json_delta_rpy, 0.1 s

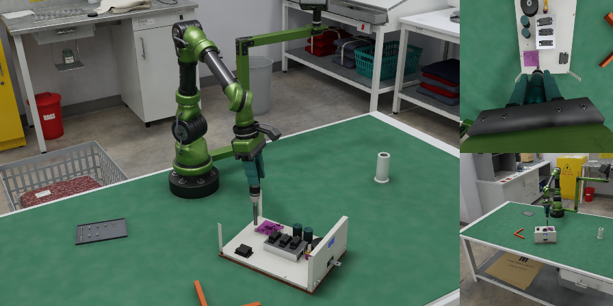R 356 38 199, 15 11 -98, 58 -82 0, 31. Camera 1417 -569 905, -79 40 -46, 47 88 -4

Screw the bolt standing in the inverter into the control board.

{"arm": {"position": {"x": 1.8, "y": 0.8, "z": 3.0}, "rotation": {"roll": 0.0, "pitch": 0.0, "yaw": -0.5}, "grip": 0.00}}
